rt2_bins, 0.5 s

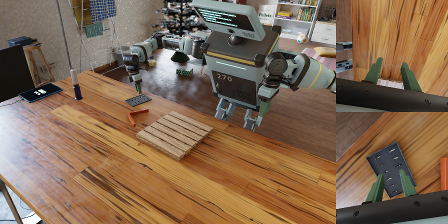R 331 -528 69, -9 14 -99, 47 88 8, 34. L 432 279 267, -1 0 -100, 100 -4 -1, 41. Base. Camera 1392 498 818, -68 -51 -53, -60 80 1

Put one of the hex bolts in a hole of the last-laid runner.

0 126 132 131 157 157 72 175 128 128 128 128 128 128 159 128 128 128
